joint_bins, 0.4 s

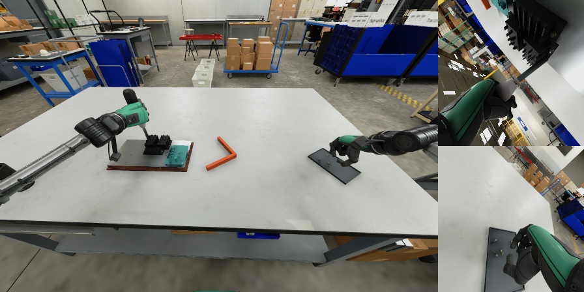R joints 29 69 -13 100 62 -59 13, 566 -416 29, 1 0 -100, 100 5 1, 5, tips 17 32 107, 18 61 108, 6 43 74, -10 40 66, -22 39 59. L joints 50 61 -39 101 16 -27 -39, 706 347 142, 85 51 -14, -49 86 15, 0, tips 16 -62 116, 22 -47 118, 4 -31 116, -10 -36 73, -23 -36 70. Torso joints 153. Base. Head 2 29. Camera 198 2 436, 73 2 -68, 3 -100 -1

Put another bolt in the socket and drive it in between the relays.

122 126 127 131 117 132 140 14 128 128 128 128 128 128 128 128 128 128 128 128 128 128 128 131 131 127 131 132 125 127 1 128 128 128 128 128 128 128 128 127 128 128 128 128 128 128 128 128 128 128 128 128
